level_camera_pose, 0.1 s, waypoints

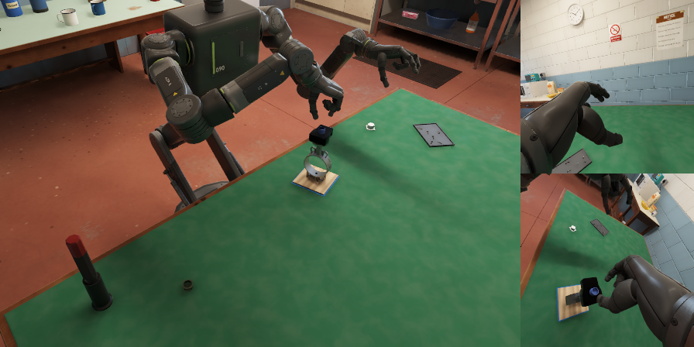R 184 582 966, 1 100 1, 95 -1 33, 18, tips 15 24 124, 15 70 125, 6 43 74, -10 41 66, -21 39 59. L 446 548 1138, 28 60 -75, -75 62 21, 80, tips 15 1 124, 24 -94 125, 6 -94 125, -10 -40 66, -21 -39 60. Base. Camera 835, 0 64 77, 100 0 0
R546646491501600501595499533018t500500500i500500500m500500500r500500500l500500500 L612637534528560425425562521080t500500500i500500500m500500500r500500500l500500500 B500500500

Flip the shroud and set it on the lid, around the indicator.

R545645491502600501595498533018 L610636534528560425425562522080l500500499 B511515500
